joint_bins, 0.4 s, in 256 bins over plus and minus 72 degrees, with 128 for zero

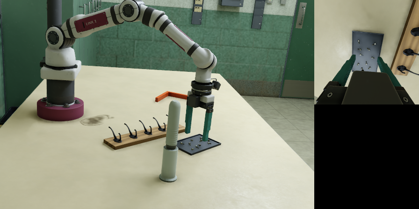R joints 26 61 61 -18 68 96, 475 -234 800, 0 0 -100, -63 78 0, 65. Camera 238 -1351 1252, 9 95 -31, 99 -7 8

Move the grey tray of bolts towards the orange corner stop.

128 132 127 129 124 129 207
